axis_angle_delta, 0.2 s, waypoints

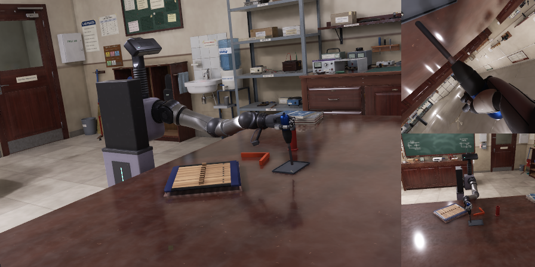R -78 -885 187, -54 -84 -10, 84 -55 6, 0, tips 12 50 97, 17 40 99, 4 30 99, -9 38 95. Base. Camera -1496 -1586 526, 76 61 -20, 60 -79 -11

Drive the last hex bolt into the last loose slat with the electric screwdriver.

position: -1.8 -0.3 0.2; rotation: -0.37 -0.79 -0.48 12.4; thumb: 0.8 1.1 -0.5; index: -0.1 -0.2 0.0; middle: 0.0 -0.2 -0.1; ring: 0.0 0.0 0.0
base: 0.0 0.0 0.0
